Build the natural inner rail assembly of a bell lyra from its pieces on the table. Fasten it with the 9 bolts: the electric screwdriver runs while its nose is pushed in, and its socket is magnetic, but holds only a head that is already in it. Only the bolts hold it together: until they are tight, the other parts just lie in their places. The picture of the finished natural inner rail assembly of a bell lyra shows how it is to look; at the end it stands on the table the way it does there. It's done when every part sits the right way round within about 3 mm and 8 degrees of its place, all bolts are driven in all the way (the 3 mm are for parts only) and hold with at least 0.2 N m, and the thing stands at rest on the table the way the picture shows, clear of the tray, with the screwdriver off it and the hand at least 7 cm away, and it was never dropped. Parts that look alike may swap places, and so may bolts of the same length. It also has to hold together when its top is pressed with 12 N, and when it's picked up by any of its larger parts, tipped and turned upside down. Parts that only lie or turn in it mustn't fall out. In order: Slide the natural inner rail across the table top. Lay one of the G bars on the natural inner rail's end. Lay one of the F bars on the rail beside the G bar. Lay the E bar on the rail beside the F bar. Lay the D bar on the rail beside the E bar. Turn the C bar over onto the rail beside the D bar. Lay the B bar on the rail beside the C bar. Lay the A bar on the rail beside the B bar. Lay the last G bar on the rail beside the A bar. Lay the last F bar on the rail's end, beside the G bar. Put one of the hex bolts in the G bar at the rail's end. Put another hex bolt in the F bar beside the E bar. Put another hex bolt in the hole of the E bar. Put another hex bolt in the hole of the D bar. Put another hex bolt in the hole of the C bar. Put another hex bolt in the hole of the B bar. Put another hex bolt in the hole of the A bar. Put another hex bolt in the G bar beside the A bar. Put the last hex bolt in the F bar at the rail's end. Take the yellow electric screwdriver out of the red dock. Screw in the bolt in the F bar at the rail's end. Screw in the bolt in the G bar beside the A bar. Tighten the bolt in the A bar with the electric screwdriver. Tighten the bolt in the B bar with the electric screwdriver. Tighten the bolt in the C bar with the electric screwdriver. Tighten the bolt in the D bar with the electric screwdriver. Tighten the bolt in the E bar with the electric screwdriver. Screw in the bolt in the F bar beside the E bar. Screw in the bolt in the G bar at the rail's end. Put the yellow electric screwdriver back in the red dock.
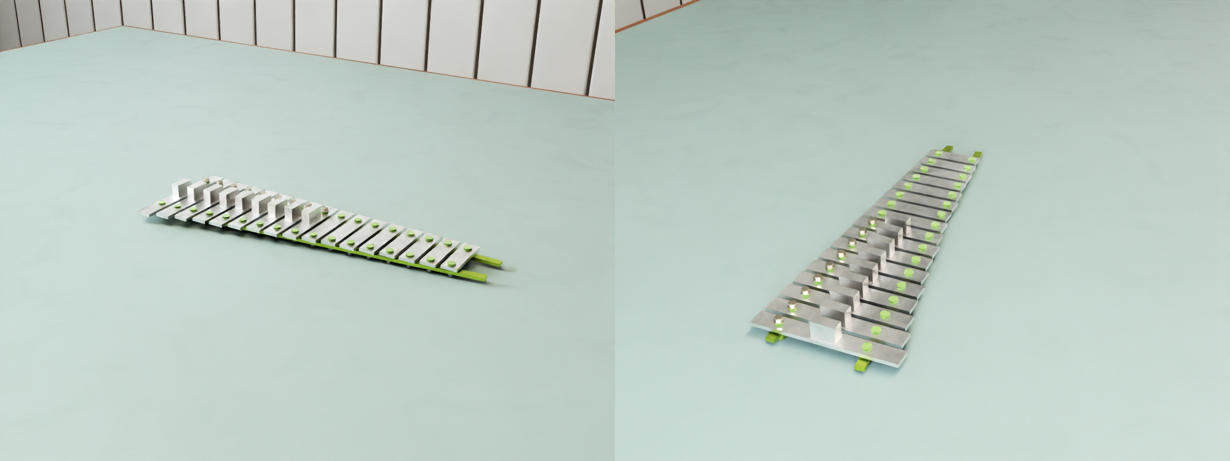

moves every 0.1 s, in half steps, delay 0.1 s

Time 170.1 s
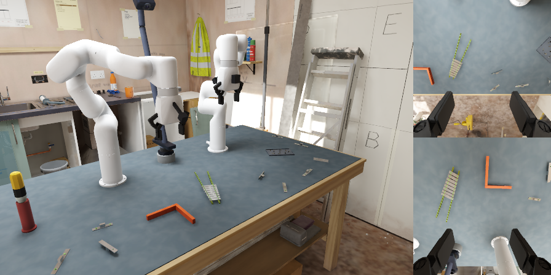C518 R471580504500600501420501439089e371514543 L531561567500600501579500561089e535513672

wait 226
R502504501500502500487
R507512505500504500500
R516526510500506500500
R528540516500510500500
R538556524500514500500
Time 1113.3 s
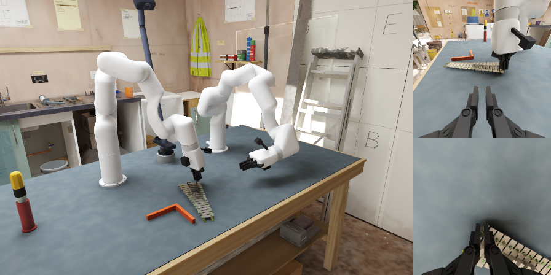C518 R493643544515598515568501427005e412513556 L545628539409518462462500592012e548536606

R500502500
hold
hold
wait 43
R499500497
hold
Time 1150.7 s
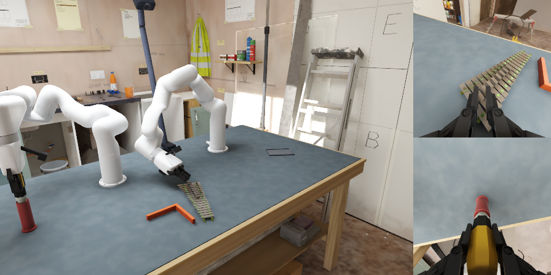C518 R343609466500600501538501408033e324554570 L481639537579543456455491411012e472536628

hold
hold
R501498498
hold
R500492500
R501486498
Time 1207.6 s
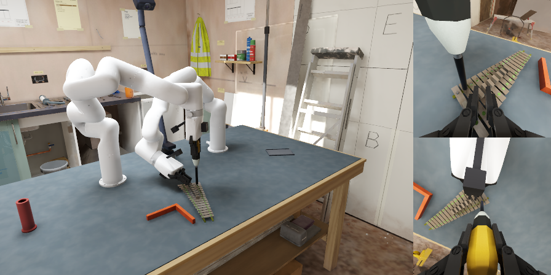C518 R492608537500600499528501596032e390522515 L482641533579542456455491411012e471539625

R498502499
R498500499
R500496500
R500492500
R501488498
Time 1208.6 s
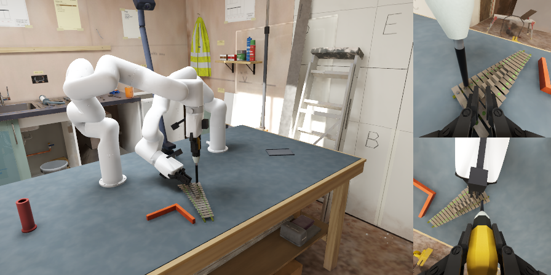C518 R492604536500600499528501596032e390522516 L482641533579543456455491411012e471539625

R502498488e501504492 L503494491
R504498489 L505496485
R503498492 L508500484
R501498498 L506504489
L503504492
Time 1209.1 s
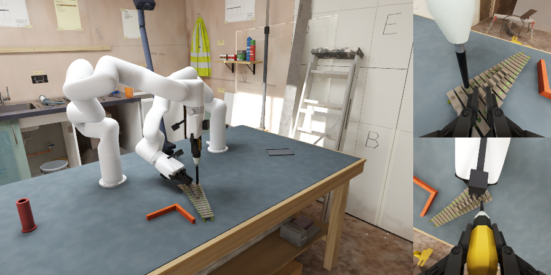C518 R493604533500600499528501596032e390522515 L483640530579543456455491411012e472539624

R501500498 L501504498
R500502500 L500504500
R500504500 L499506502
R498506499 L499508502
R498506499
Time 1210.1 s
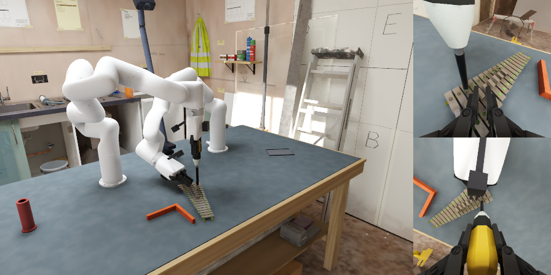C518 R493606533500600499528500596032e390522515 L484641530579542456455491411012e471540623

R496510501
hold
hold
hold
hold
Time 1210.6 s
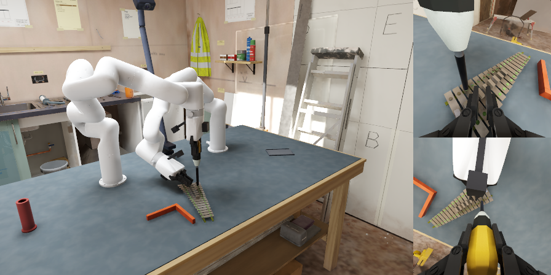C518 R493607533500600499528501596032e390522515 L484641530579542456455491411012e471540623

hold
hold
hold
hold
hold
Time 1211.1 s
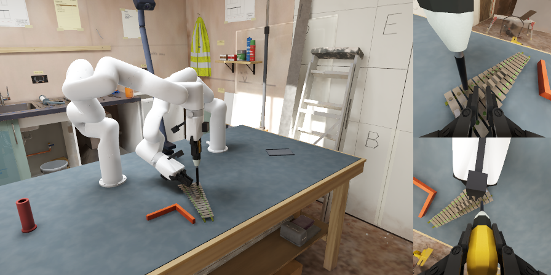C518 R493607533500600499528501596032e390522515 L484641529579542456455491411012e471540623

hold
hold
hold
hold
hold
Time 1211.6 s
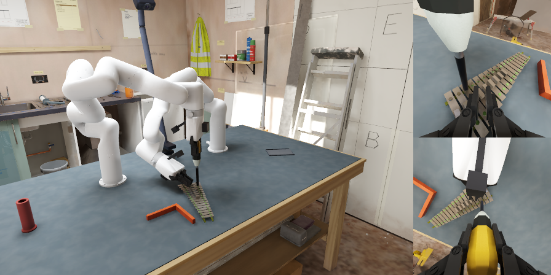C518 R493607533500600499528501596032e390522515 L484641529579542456455491411012e471540623

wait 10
R496508499
L501512504
R496508501 L501514504
R496510501
hold
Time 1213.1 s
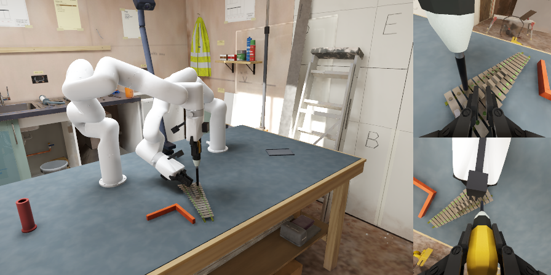C518 R493607533500600499528501596032e390522515 L484641529579542456455491411012e471540623

R496510499
R496510499
R496510501
R496510501
hold
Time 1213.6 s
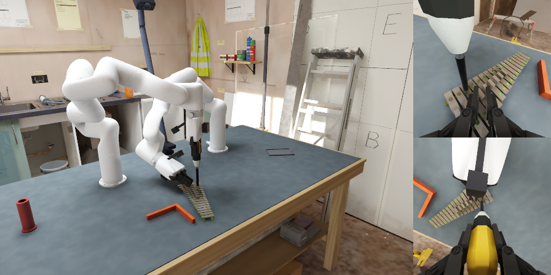C518 R493607533500600499528501596032e390522515 L484641529579542456455491411012e471540623

R496510499
hold
hold
hold
hold
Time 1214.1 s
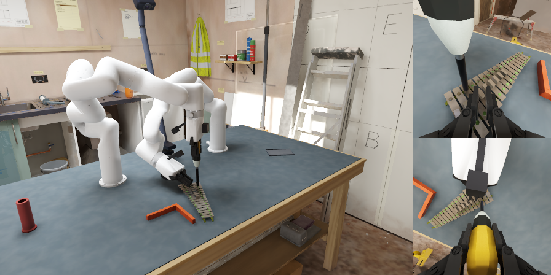C518 R493608533500600499528501596032e390522515 L484641529579542456455491411012e471540623

hold
hold
hold
hold
hold
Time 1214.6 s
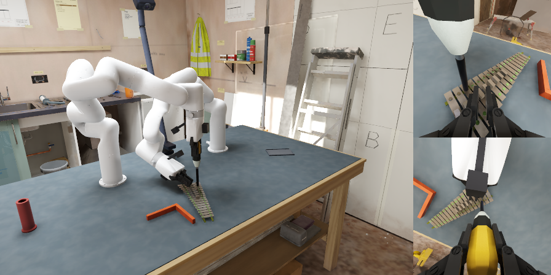C518 R493608533500600499527501596032e390522515 L484641529579542456455491411012e471540623

hold
hold
hold
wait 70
R496506501
R497504501
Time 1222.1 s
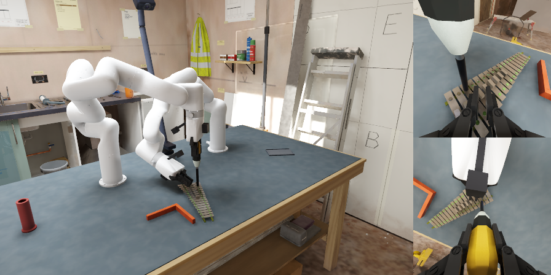C518 R493608533500600499528501596032e390522515 L484641529579542456455491411012e471540623

R498500499
R500496500
R500494500
R500490500
R501484498 L501512504
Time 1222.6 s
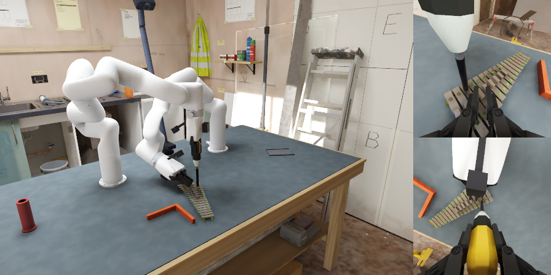C518 R493607533500600499528501596032e390522515 L484641529579542456455491411012e471540623

R503480497 L501510504
R502488494e502504494 L499506502
R503494491 L499502502
R503496486 L501500498
R504496489 L501496492
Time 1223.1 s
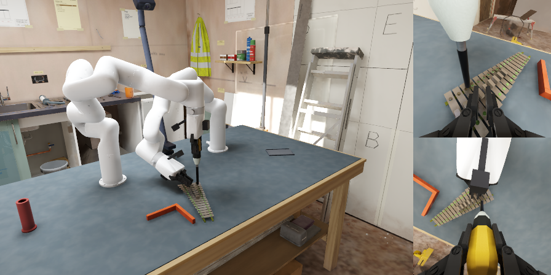C518 R493604531500600499528501596032e390522514 L484641529579543456455491411012e472540623

R501498490 L505494485
R503500492 L508496484
R502500494 L507502486
R501498496 L504504489
R501498498 L502504494
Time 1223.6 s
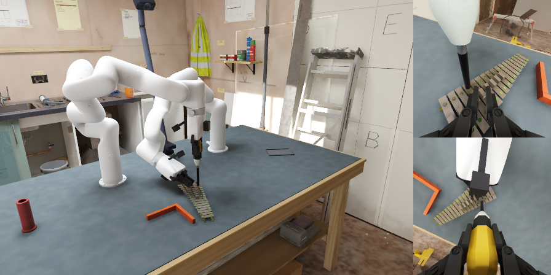C518 R494604529499600499528501596032e391522514 L485641526579543456455491411012e472541622

R500500500 L501504498
R500504500 L499504502
R500506500 L499506502
R498506499 L499508502
R497506501 L499508502
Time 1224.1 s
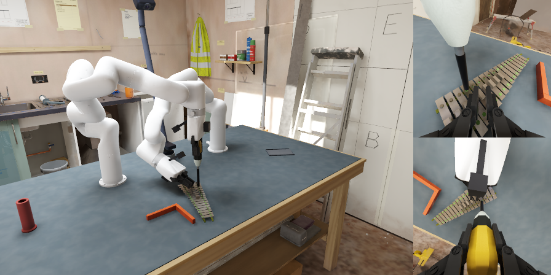C518 R494605529500600499528501596032e391522514 L485641525579543456455491411012e472541621

R497508501
R496510501
R496510499
R496510499
R496512499
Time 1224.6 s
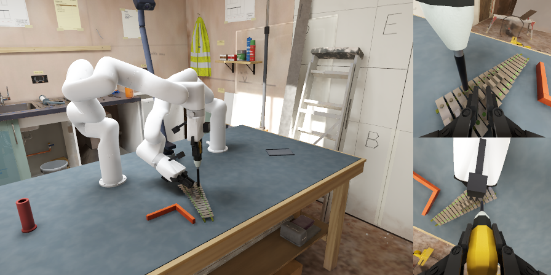C518 R494606529500600499528501596032e390522514 L485641525579542456455491411012e472541621

hold
hold
hold
hold
hold
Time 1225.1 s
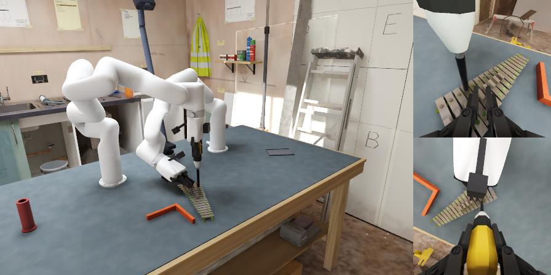C518 R494607529500600499528501596032e391522514 L485641525579542456455491411012e472541621

R496508501
hold
hold
hold
hold
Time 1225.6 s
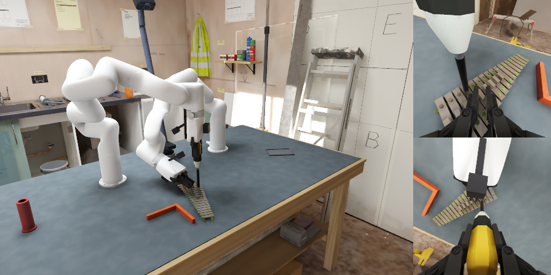C518 R494607529500600499528501596032e390522514 L485641525579542456455491411012e472541621

hold
hold
hold
hold
hold
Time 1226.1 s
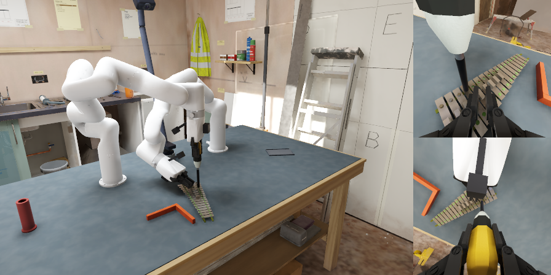C518 R494607529500600499528501596032e390522514 L485641525579542456455491411012e472541621

hold
hold
hold
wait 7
R497508501 L501510504
L501512504
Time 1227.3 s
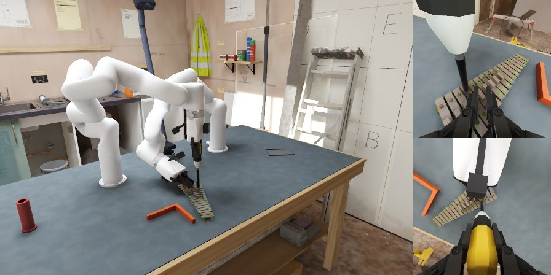C518 R494607529500600499528501596032e391522515 L485641525579542456455491411012e472541621

R497508501
R496510499
hold
R496510501
R497510501
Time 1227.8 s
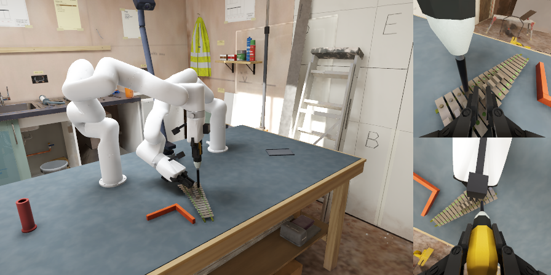C518 R494607529500600499528501596032e391522514 L485641525579542456455491411012e472541621

hold
R496510499
hold
R496510501
hold
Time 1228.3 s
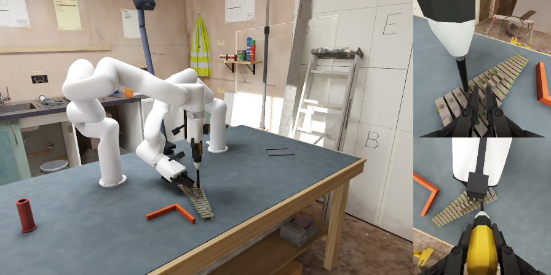C518 R494608529500600499528501596032e391522515 L485641525579542456455491411012e472541621

hold
hold
hold
hold
hold
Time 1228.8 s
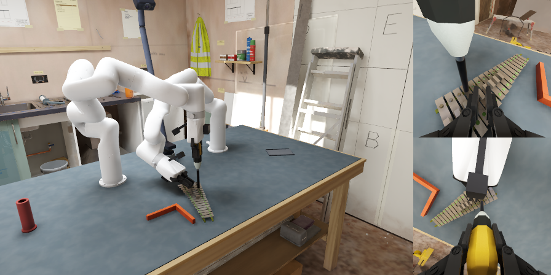C518 R494608529500600499527501596032e391522514 L485641525579542456455491411012e472541621

hold
hold
hold
hold
hold
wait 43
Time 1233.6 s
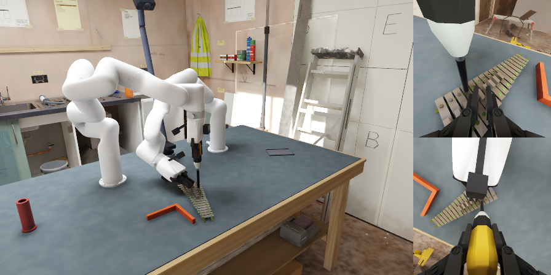C518 R494608529500600499528501596032e391522515 L485641525579542456455491411012e472541621

hold
hold
hold
hold
hold
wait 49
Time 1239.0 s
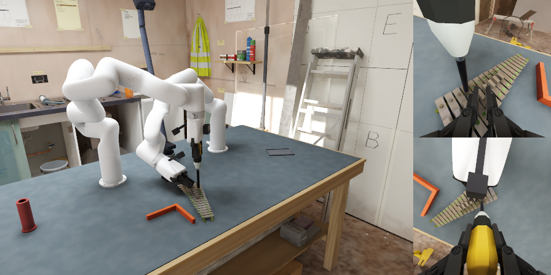C518 R494608529500600499528501596032e391522515 L485641525579542456455491411012e472541621

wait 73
R497506501
R498504499
R500502500
R500498500
R500494500
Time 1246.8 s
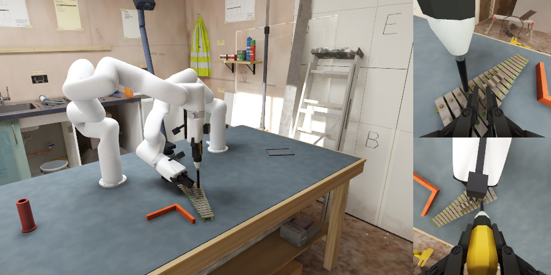C518 R494607529500600499528501596032e391522515 L485641525579542456455491411012e472541621

R500492500
R503486499
R503480499e499502496
R502484494 L501508504
R501494490 L499504502
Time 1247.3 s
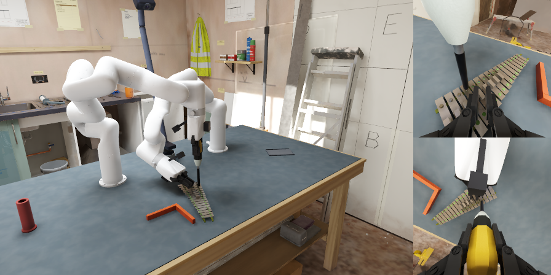C518 R494604529500600499528501596032e391523514 L485641525579542456455491411012e472541621

R502496488 L501500498
R502496488 L502496494
R504496489 L502494488
R502498488 L504496482
R500500494 L505500485
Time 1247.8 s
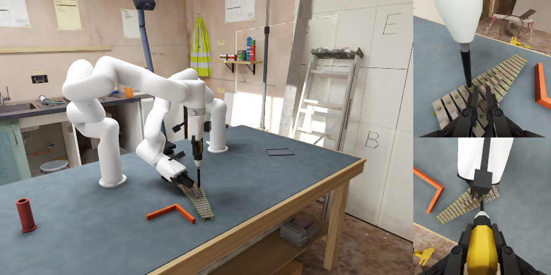C518 R495604525499600499528501596032e391523514 L485640523579543456455491411012e472542620

R501500496 L506504489
L500504494
R500500500 L500506500
R500502500 L499506502
R500506500 L499508502
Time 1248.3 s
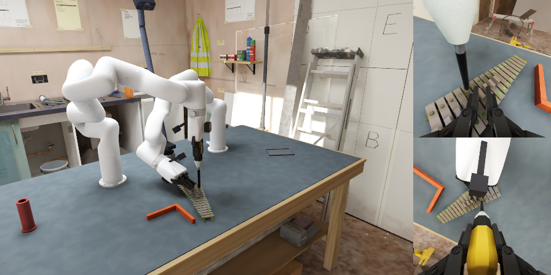C518 R495605525500600499528501596032e391523514 L486641522579543456455491411012e472543619

R500506500 L501510503
R497506501
R498504499
R496504499
R496508499
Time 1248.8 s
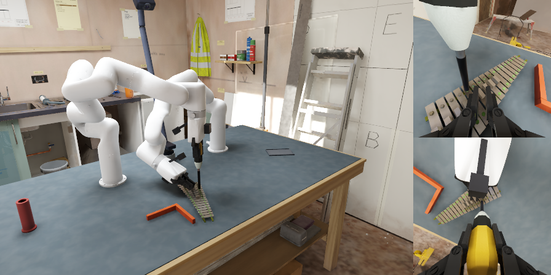C518 R495606525500600499528500596032e391523514 L486641522579542456455491411012e472543619

R496510501
hold
R496508501
hold
hold
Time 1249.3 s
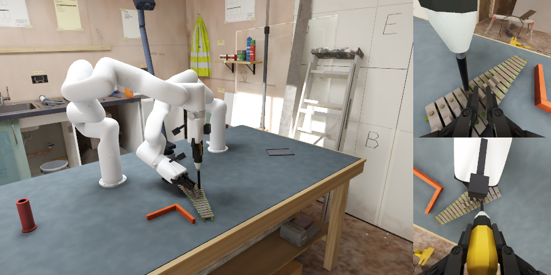C518 R495606525500600499528501596032e390523514 L486641522579542456455491411012e472543619

hold
R496508499
hold
R496508499
hold
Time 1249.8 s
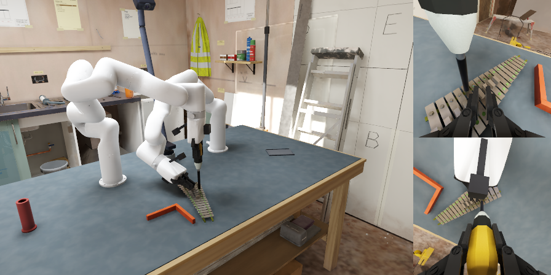C518 R495607525500600499528500596032e390523514 L486641521579542456455491411012e472543619

hold
hold
hold
hold
hold
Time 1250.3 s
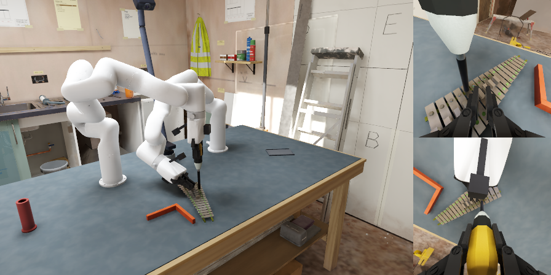C518 R495607525501600499528500596032e391523514 L486641521579542456455491411012e472543619

hold
hold
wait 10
L501512504
R497508501 L501514504
hold
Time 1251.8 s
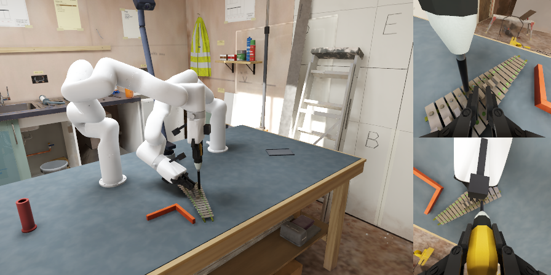C518 R495607525500600499528500596032e391523514 L486641521579542456455491411012e472543619

R496510499
R496510499
R496512501
hold
hold
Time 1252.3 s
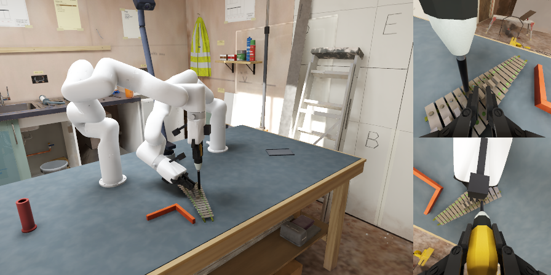C518 R495607525500600499528501596032e391523514 L486641521579542456455491411012e472543619

hold
hold
R496510499
hold
hold
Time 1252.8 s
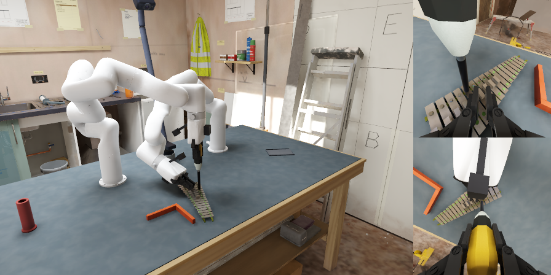C518 R495608525500600499528501596032e391523514 L486641521579542456455491411012e472543619

R496510501
hold
hold
hold
hold
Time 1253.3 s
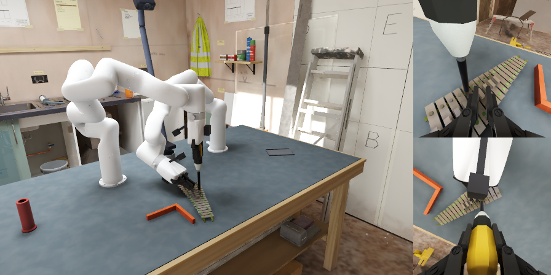C518 R495608525500600499528501596032e391523514 L486641521579542456455491411012e472543619

hold
hold
hold
hold
hold
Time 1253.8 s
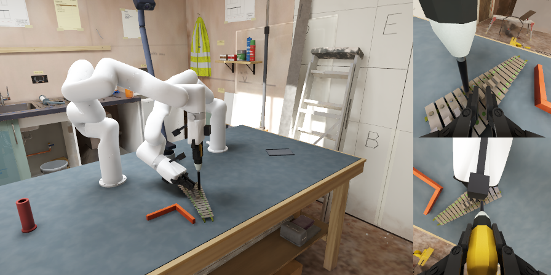C518 R495608525500600499528501596032e391523514 L486641521579542456455491411012e472543619

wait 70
R496508501
R496506501
R498502499
R500500500
R500496500
R500492500
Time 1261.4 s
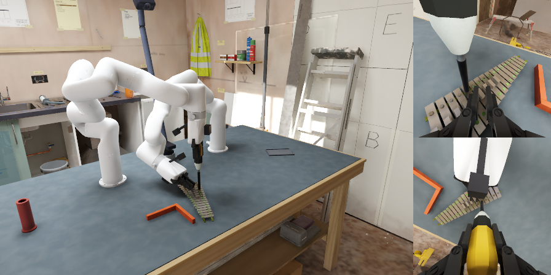C518 R495607525500600499528501596032e391523514 L486641521579542456455491411012e472543619

R501488498e501502496
R503482499
R503484497 L501510504
R502490494 L499506502
R501494490 L500502500
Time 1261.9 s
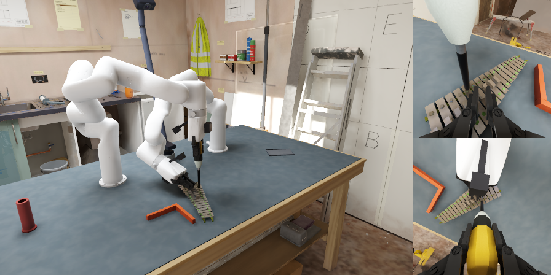C518 R495604524499600499528501596032e391523514 L486641521579542456455491411012e472543619

R504496489 L501498496
R505498487 L503496491
R504498489 L505496485
R501498492 L505498485
R501498496 L505502487
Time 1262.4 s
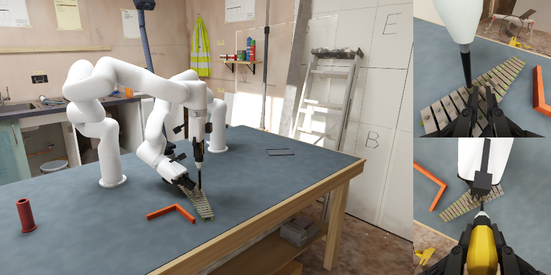C518 R496604521499600499528501596032e392523514 L487640519579543456455491411012e472543618

R501500496 L503502491
R501500498 L503506497
R500500500 L500506500
R499502502 L499508502
R499506502
